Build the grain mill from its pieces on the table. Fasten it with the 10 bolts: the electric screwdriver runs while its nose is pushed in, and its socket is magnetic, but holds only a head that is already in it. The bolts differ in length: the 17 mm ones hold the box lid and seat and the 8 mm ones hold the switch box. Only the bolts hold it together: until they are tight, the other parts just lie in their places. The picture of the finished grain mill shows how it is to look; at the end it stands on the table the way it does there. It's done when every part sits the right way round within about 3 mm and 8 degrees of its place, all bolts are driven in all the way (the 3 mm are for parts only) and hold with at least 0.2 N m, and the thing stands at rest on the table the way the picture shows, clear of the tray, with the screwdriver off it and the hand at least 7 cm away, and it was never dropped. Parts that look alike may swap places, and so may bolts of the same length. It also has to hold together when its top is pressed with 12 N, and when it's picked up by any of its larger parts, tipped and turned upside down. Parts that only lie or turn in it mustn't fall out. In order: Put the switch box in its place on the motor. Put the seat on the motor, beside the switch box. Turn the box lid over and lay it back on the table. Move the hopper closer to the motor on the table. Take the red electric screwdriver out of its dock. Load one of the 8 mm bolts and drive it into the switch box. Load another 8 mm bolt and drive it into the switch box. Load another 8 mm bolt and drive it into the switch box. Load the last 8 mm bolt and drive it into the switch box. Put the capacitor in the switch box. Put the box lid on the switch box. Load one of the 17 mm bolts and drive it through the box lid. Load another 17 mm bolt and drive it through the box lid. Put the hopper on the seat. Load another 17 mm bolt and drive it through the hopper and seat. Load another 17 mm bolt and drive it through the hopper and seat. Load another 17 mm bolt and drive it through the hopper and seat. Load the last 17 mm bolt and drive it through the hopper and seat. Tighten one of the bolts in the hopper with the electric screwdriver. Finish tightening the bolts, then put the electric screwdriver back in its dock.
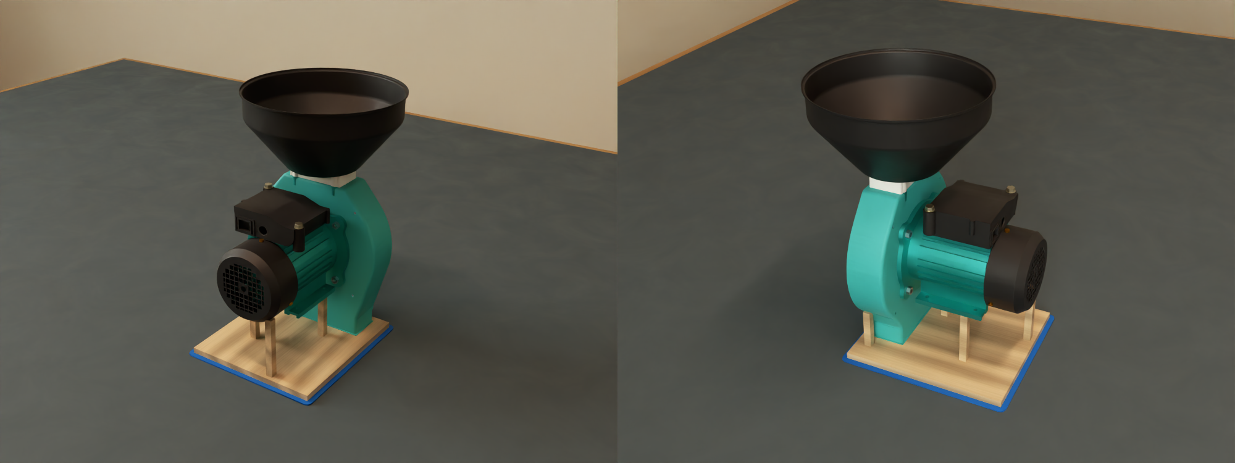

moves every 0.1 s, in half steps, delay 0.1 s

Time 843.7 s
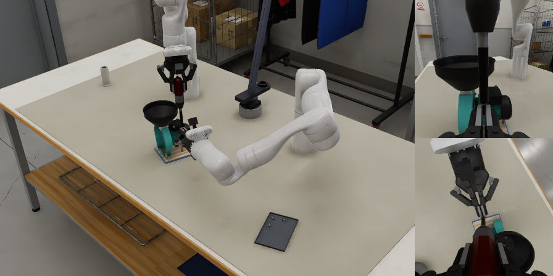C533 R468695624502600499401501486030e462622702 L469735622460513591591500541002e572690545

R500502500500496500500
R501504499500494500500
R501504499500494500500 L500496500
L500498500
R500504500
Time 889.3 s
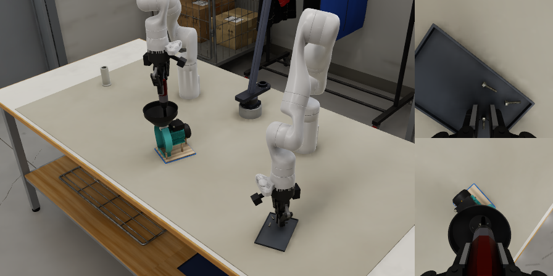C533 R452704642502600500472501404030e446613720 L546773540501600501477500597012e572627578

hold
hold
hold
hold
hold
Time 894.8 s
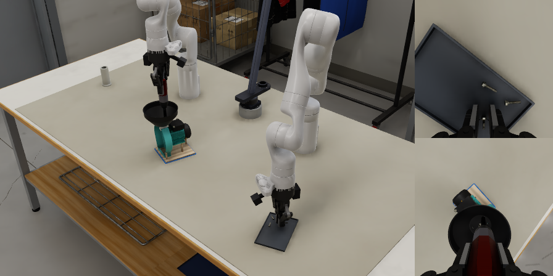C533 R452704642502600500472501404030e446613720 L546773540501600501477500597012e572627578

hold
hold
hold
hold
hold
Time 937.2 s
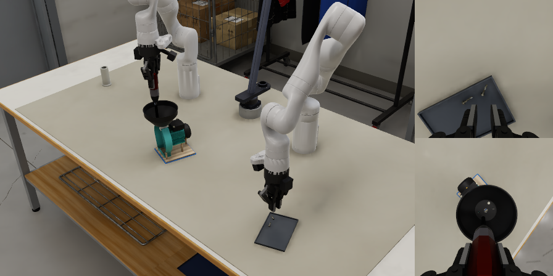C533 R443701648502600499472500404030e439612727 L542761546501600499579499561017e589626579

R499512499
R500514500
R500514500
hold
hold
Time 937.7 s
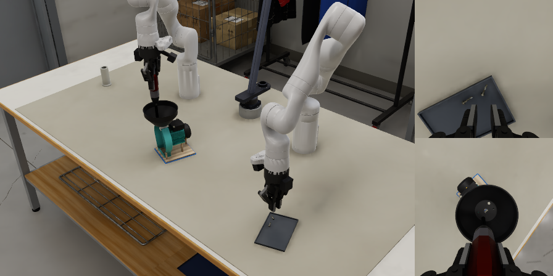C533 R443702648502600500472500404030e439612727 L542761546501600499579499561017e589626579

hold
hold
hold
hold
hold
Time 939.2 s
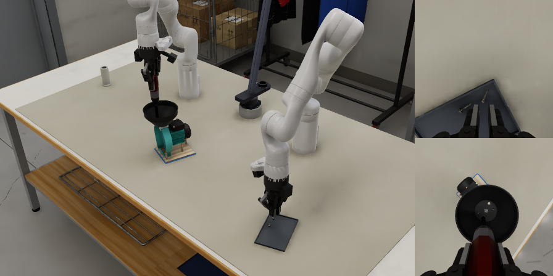C533 R443702648502600500472500404030e439612727 L542768546501600500579499561011e587629575

L500518497
L501514501
L500508500
L500506500499500501496
hold
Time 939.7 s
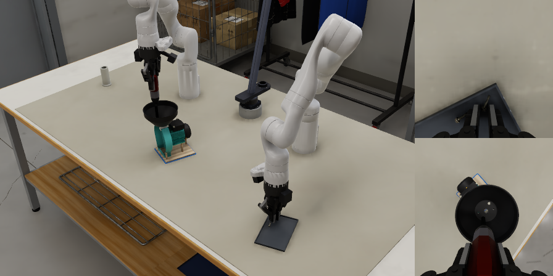C533 R443702648502600500472500404030e439612727 L542773545501600500579499561011e586632572

hold
L500502500500500500497
hold
hold
hold
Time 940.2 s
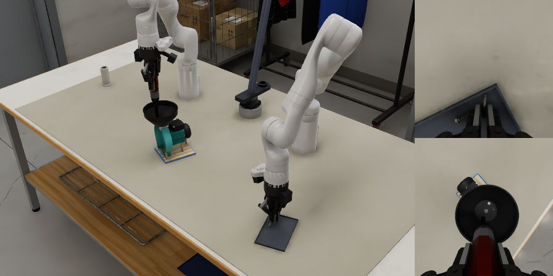C533 R443703648502600500472500404030e439612727 L542773545501600499579500561006e586632572

hold
hold
hold
hold
hold
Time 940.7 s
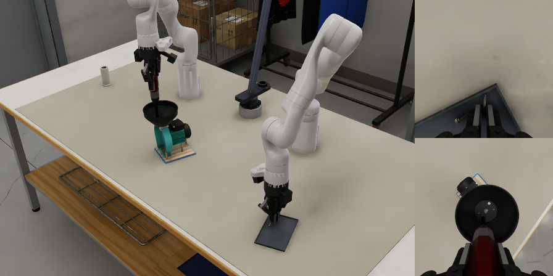C533 R443703648502600500472500404030e439612727 L542773545501600499579500561006e586632572

hold
hold
hold
Re516496498 Le485496504
hold
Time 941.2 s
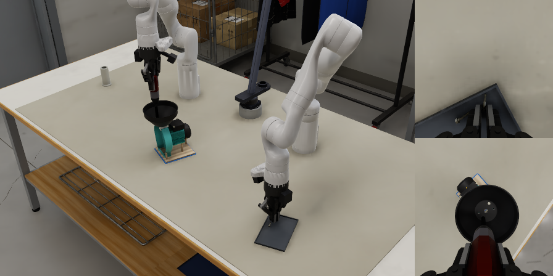C533 R443703648502600500472500404030e439612727 L542773545501600499579500561006e586632572

R500506500
hold
hold
hold
R500508500
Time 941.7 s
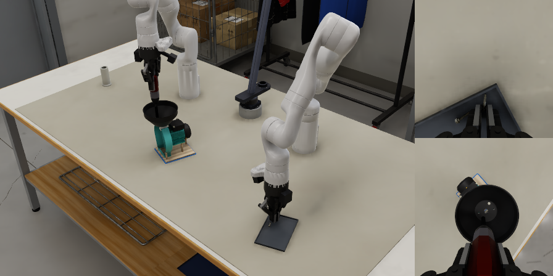C533 R443703648502600500472500404030e441611727 L542773545501600499579500561006e584631573

hold
hold
R500508500
hold
hold
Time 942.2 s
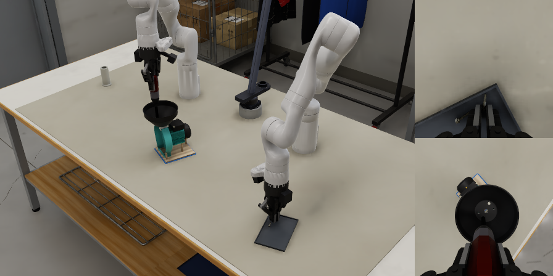C533 R443703648502600500472500404030e441611727 L542773545501600499579500561006e584631573

hold
R500508500
hold
hold
hold
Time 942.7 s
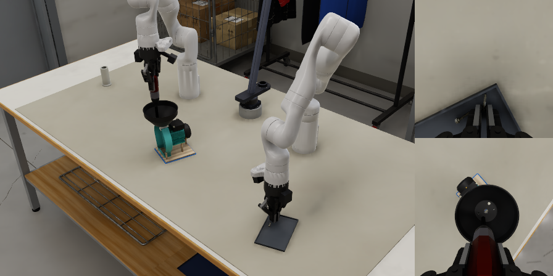C533 R443703648502600500472500404030e441611727 L542773545501600499579500561006e584631573

hold
hold
hold
R500508500
hold
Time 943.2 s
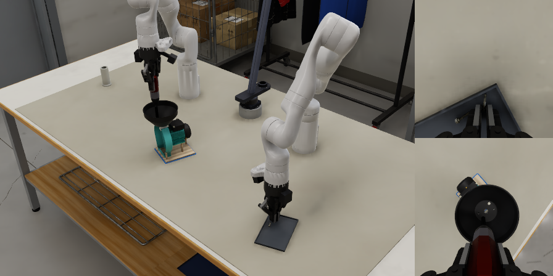C533 R443703648502600500472500404030e441611727 L542773545501600499579500561006e584631573

hold
hold
hold
hold
hold
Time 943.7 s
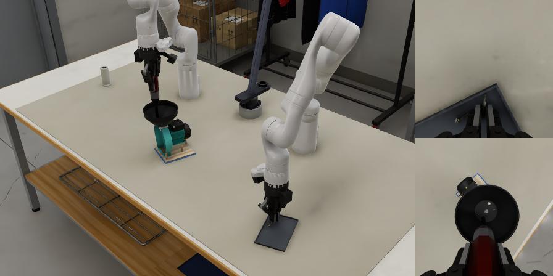C533 R443703648502600500472500404030e441611727 L542773545501600499579500561006e584631573

hold
hold
hold
hold
hold
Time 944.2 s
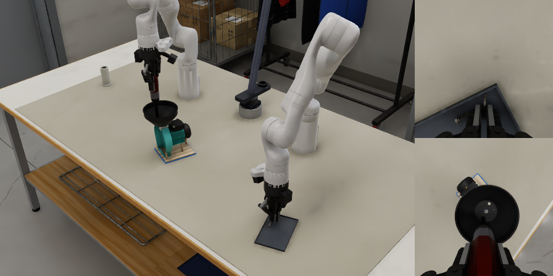C533 R443703648502600500472500404030e441611727 L542773545501600499579500561006e584631573

Re507498498
hold
hold
hold
hold
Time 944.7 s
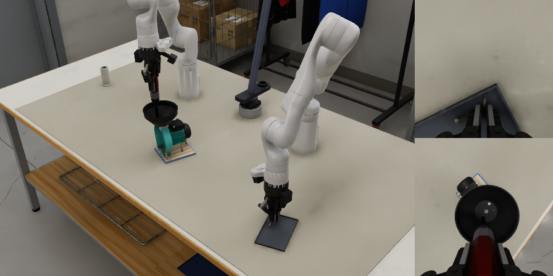C533 R443703648502600500473500404030e442611727 L542773545501600499579500561006e584631573

hold
L500498500
L500494500
L506488494
L511484489
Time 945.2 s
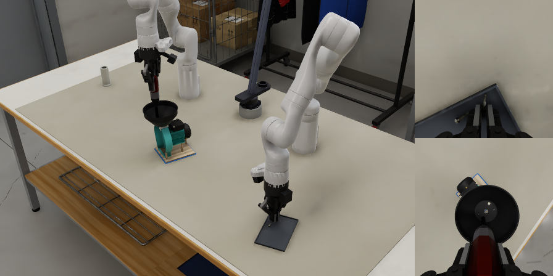C533 R443703648502600500472500404030e442611727 L542772546501600499579500561006e584631573

L515486481
L517492480
L517502483
L510512490
L506514494
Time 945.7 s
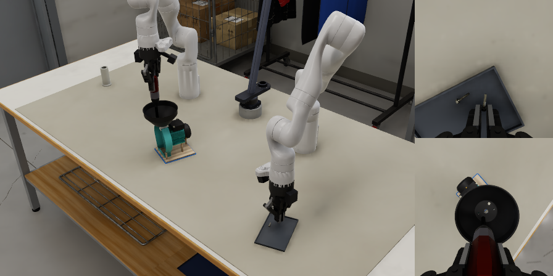C533 R443703648502600499472500404030e442611727 L546770542501600499579500561006e588631574

L503514497500500500506
hold
L499504501
hold
hold
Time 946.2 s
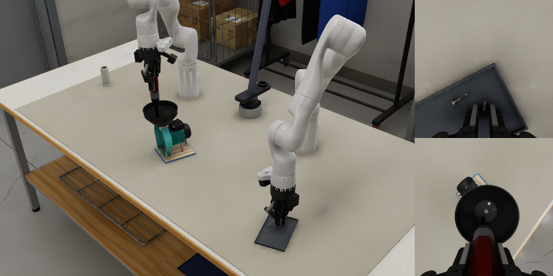C533 R443703648502600499472500404030e442611727 L546773541501600499579500561012e588632572

hold
hold
hold
hold
hold
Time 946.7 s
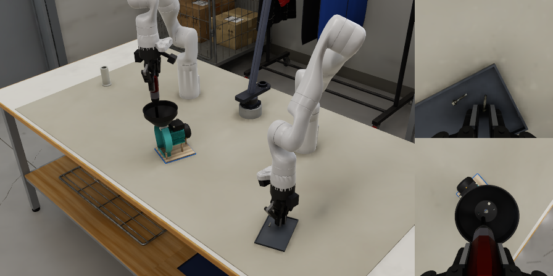C533 R443703648502600499472500404030e442611727 L546773541501600499580500561012e588632572

hold
hold
hold
hold
hold
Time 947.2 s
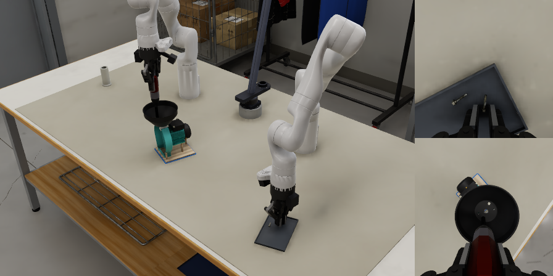C533 R443703648502600499472500404030e442611727 L546773541501600499580500561012e588632572

hold
hold
hold
hold
hold
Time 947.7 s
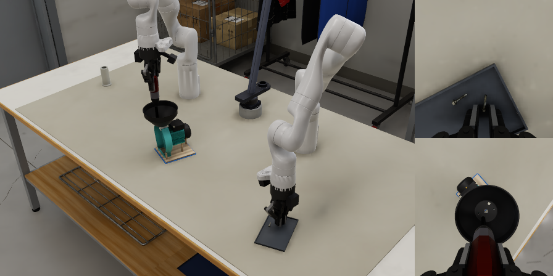C533 R443703648502600499472500404030e442611727 L546773541501600499580500561012e588632572

hold
hold
hold
hold
hold
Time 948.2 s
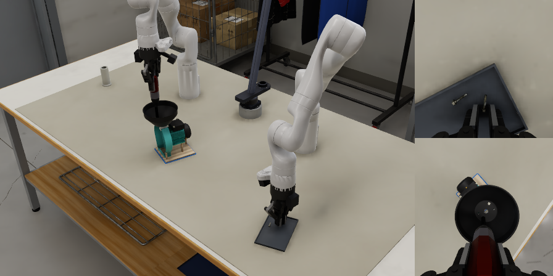C533 R443703648502600499472500404030e442611727 L546773541501600499580500561012e588632572

hold
hold
hold
hold
hold
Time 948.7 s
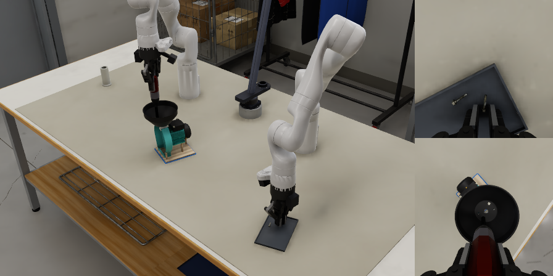C533 R443703648502600499472500404030e442611727 L546773541501600499580500561012e588632572

hold
hold
hold
hold
hold
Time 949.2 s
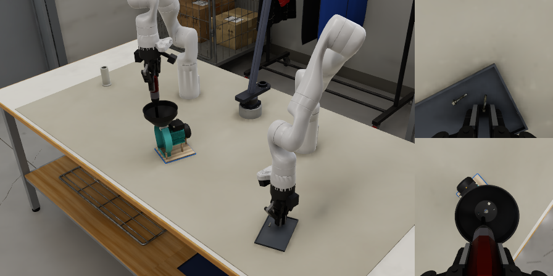C533 R443703648502600499472500404030e442611727 L546773541501600499580500561012e588632572

hold
hold
hold
hold
hold
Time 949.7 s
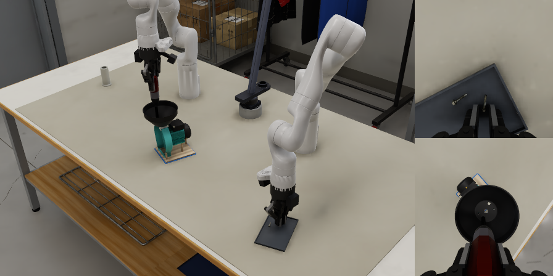C533 R443703648502600499472500404030e442611727 L546773541501600499580500561012e588632572

hold
hold
hold
hold
hold
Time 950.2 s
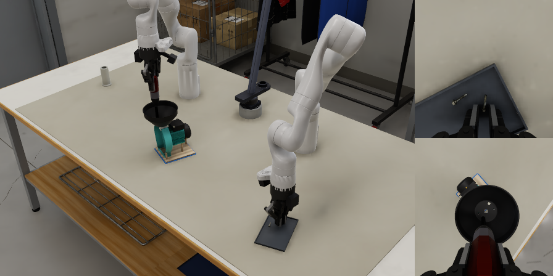C533 R443703648502600499472500404030e442611727 L546773541501600499580500561012e588632572

hold
hold
hold
hold
hold
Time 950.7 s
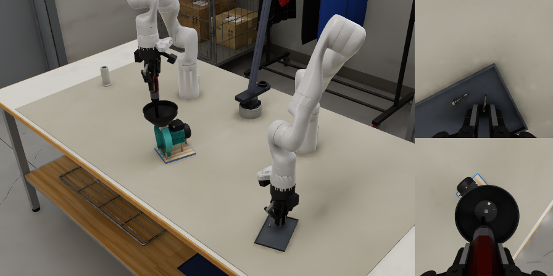C533 R443703648502600499472500404030e442611727 L546773541501600499580500561012e588632572

hold
hold
hold
hold
hold
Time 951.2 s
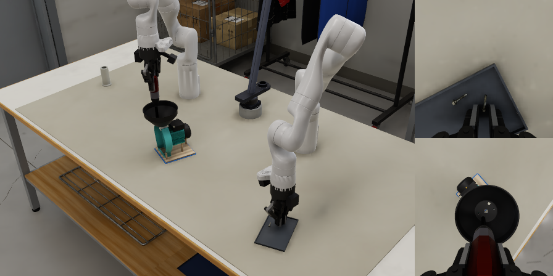C533 R443703648502600499472500404030e442611727 L546773541501600499580500561012e588632572

R500506500 L500498500
R500504500 L500492500
R499498501 L500486500500498500500
R499488501 L500480500500492500500
R497476503 L499478501500484500500
